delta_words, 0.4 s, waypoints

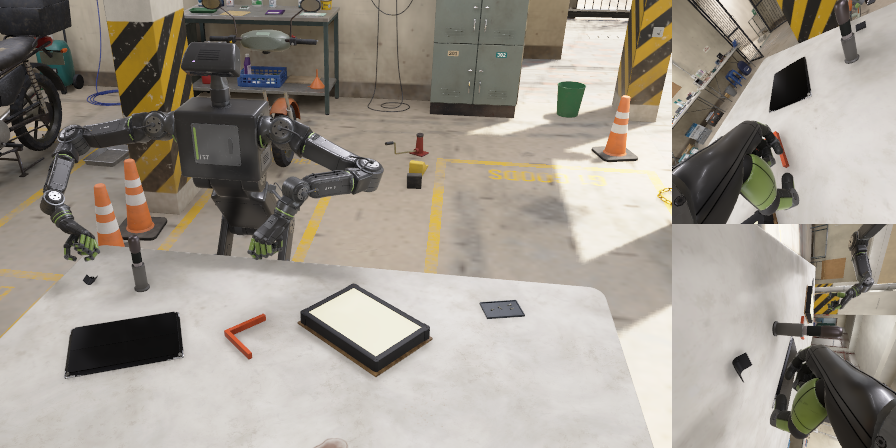R -813 1061 1745, 0 69 -72, 100 0 0, 12, tips 17 27 107, 17 66 108, 6 43 75, -10 40 66, -21 39 59. L -214 995 1653, 0 100 0, 78 0 63, 17, tips 17 -24 107, 17 -69 107, 6 -44 74, -10 -40 66, -21 -39 60. Base. Camera 1147, 0 47 88, 100 1 0

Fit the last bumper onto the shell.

R down 44 away 2 tipaway 0 open 1t500500500i500500500m500500500l500500499 L right 0 close 1t500500500i500501500m500500500r500499499l500500499 B500500500
